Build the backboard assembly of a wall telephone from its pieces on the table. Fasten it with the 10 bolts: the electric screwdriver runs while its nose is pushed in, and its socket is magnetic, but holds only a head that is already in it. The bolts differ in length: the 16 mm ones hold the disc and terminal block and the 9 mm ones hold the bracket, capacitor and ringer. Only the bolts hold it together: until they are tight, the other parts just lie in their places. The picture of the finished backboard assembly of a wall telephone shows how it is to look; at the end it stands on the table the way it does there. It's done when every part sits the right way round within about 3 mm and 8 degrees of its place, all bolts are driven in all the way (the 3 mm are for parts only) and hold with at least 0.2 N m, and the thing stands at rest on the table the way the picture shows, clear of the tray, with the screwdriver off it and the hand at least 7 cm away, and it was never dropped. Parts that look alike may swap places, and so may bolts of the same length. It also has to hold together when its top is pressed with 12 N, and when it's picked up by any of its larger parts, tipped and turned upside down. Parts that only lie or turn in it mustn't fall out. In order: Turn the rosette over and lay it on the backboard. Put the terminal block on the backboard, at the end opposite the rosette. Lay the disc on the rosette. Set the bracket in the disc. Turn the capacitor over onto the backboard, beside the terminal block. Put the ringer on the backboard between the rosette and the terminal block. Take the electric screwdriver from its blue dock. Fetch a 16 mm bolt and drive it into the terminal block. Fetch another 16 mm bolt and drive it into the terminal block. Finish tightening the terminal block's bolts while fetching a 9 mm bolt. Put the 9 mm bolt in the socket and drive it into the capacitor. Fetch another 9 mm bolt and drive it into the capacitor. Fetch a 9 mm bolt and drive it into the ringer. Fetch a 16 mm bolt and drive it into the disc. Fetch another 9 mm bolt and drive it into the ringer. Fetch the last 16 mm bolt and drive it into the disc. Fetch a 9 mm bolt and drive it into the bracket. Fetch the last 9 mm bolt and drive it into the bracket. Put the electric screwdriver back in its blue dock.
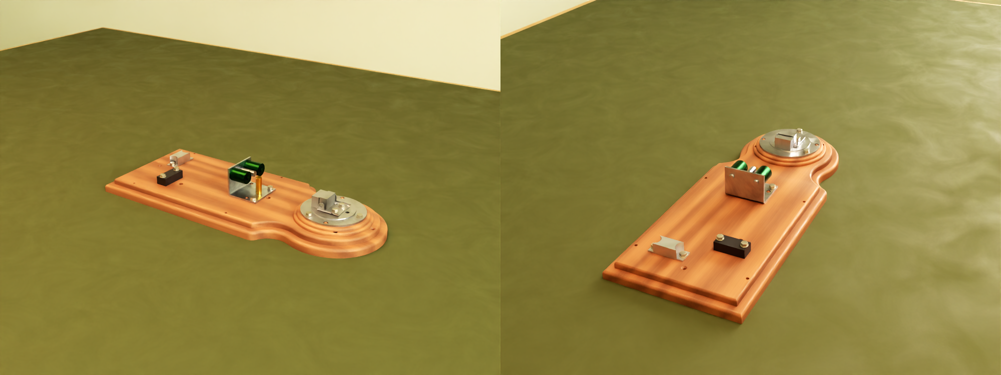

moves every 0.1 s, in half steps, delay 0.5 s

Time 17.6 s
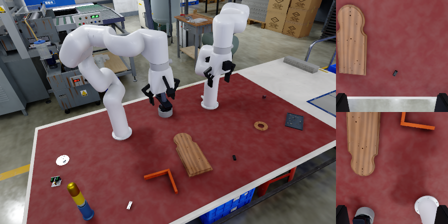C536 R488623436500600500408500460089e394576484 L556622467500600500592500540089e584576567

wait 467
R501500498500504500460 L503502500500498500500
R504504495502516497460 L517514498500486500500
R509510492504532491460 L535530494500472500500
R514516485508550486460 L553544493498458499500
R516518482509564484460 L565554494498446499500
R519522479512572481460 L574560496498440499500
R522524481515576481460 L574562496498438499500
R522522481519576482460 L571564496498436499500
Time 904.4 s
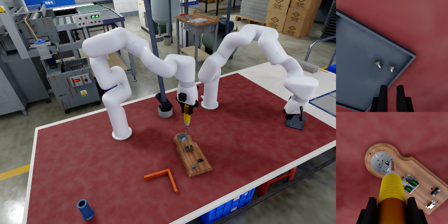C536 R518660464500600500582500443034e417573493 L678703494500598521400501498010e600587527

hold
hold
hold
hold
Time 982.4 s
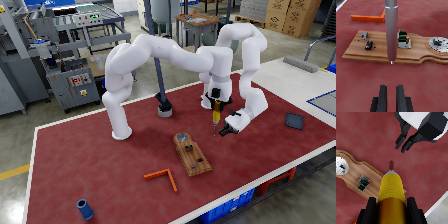C536 R553646449500600501583500445034e449583471 L568693456416539462459501591010e591581531

hold
hold
hold
hold
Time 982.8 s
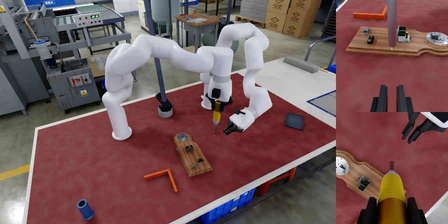C536 R553646449500600501583500445034e449583471 L572693457416539462459500591010e592581532

hold
hold
hold
hold
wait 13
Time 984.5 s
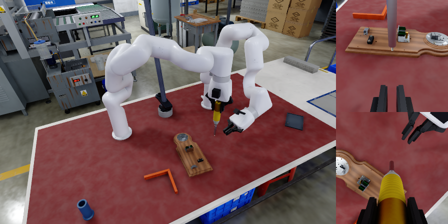C536 R553646449500600501583500445034e449583471 L572693457416539463459500591010e592581532

hold
hold
hold
hold
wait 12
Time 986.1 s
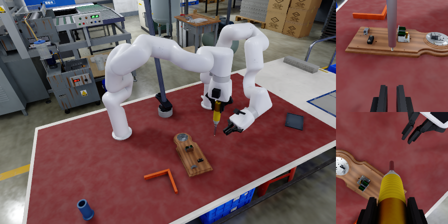C536 R553646449500600501583500445034e449583471 L572693457416539463459500591010e592581532

hold
hold
hold
hold
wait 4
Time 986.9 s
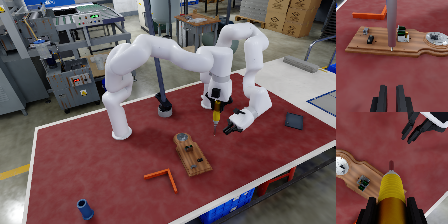C536 R553646449500600501583500445034e449583471 L572693457416539463459500591010e592581532

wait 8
R497498500 L502500501
R484500508 L518500506508498496500
R462504517 L540502513518496493500
R437506527 L563500520527492491500
R414510530 L577502528535490487500
R402510533 L594502529541488483500
R402506536499500502500 L599504528542488482500
R404508540 L601504529541486479500
R404510543 L599504532541484479500
